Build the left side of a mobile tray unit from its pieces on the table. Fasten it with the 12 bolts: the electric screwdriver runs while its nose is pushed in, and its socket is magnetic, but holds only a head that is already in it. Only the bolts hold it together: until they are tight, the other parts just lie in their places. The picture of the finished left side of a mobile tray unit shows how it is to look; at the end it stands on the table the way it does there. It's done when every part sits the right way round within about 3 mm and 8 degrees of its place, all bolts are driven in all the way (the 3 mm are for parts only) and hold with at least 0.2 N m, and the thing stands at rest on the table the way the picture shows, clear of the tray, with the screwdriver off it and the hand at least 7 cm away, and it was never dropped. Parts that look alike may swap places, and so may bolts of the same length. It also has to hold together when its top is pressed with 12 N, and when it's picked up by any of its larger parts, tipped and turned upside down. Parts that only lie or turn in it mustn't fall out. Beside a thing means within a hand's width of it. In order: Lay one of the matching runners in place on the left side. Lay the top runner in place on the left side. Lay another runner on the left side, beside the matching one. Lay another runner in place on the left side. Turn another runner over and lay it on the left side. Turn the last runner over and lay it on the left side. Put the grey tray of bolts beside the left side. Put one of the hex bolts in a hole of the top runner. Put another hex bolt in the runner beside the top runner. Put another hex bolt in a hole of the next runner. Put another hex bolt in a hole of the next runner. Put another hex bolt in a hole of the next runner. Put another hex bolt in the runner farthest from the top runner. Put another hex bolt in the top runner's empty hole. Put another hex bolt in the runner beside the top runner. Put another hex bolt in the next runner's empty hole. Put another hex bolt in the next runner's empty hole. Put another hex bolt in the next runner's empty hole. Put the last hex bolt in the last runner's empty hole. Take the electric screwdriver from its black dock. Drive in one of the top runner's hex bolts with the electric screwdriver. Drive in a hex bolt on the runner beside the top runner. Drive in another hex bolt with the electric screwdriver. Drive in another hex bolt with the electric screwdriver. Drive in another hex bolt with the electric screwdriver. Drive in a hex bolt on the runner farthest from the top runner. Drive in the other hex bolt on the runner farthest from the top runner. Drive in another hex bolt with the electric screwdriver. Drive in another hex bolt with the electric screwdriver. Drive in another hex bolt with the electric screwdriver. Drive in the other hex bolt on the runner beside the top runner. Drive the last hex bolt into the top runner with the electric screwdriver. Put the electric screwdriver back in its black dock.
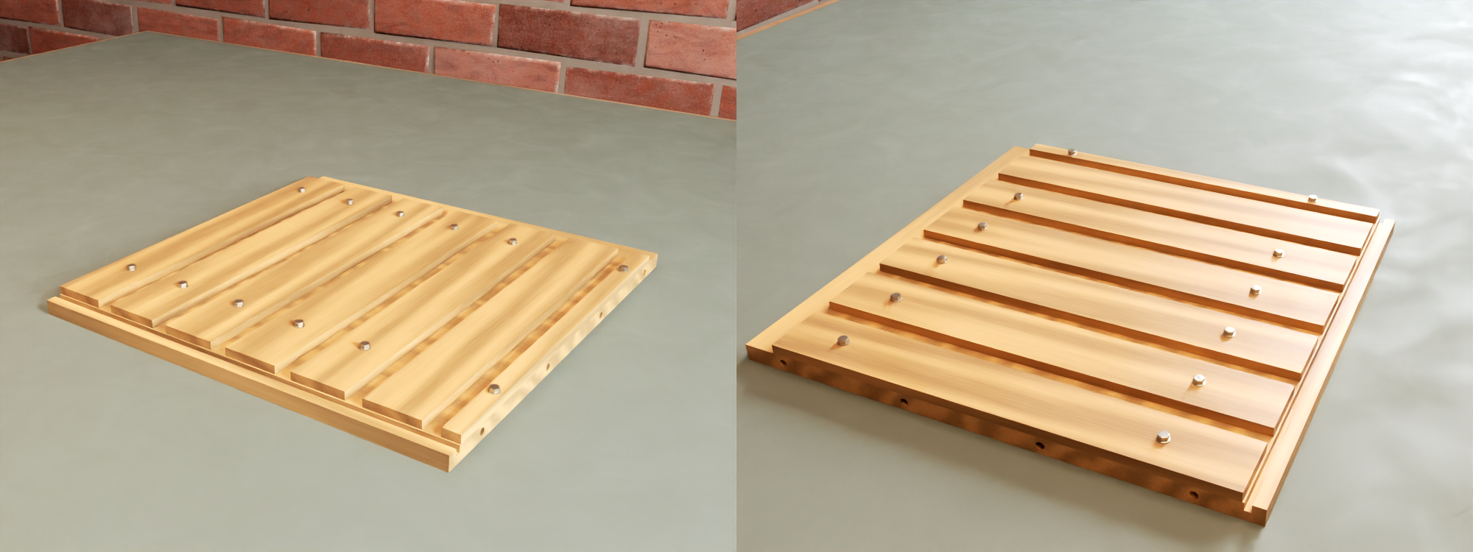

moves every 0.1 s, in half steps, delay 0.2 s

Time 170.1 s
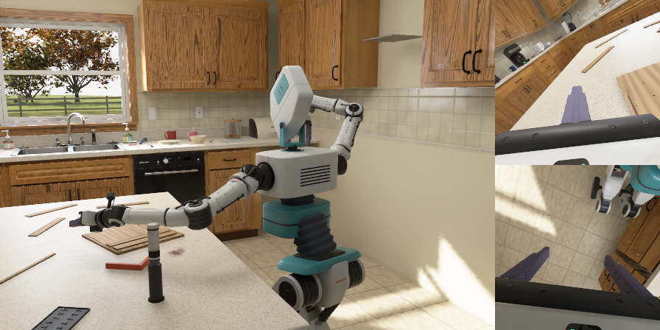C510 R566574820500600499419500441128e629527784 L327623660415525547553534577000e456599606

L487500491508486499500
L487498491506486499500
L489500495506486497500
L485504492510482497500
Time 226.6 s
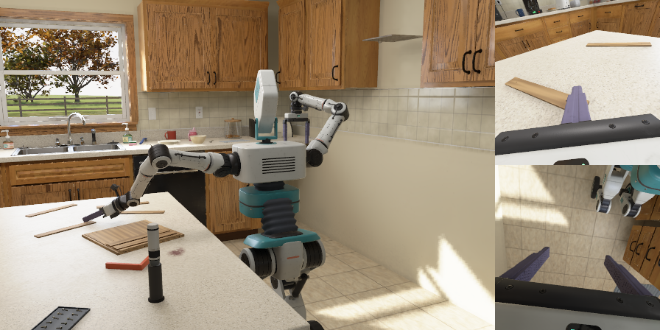C510 R570575883500600500407500464128e622528832 L307646751410541513515500599000e407564707

L533512468
L523512475
L516512482
L513512488
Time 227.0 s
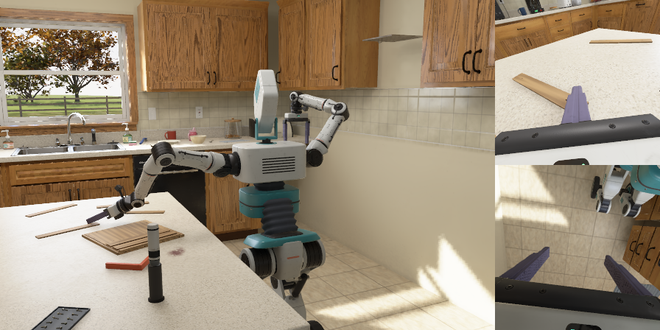C510 R570575883499600500407499463128e622528832 L313646745410541513515500599000e411562703

hold
hold
hold
hold
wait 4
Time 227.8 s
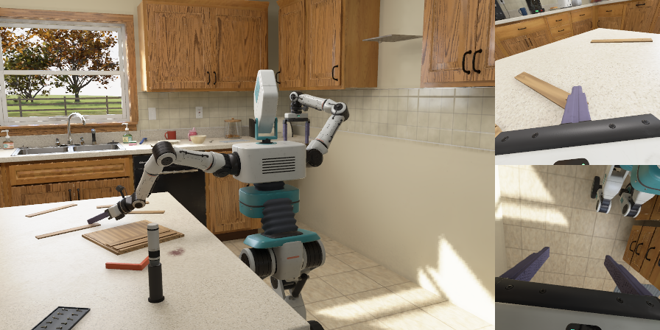C510 R570575883500600500407499463128e622528832 L314646744410541513514500599000e412562702

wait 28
L504508496
L504498496
L503486494500498498500
L499468490498492504500
L488456487497482510500
L482464480498470514500
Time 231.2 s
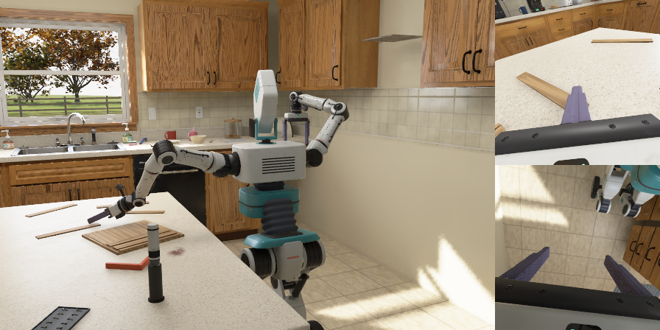C510 R570574883500600500407500463128e622528832 L314642742409540510512501599000e414559702

L476476471496460517514
L476484465495454513500
L477490462499450506540
L481494462504450498540
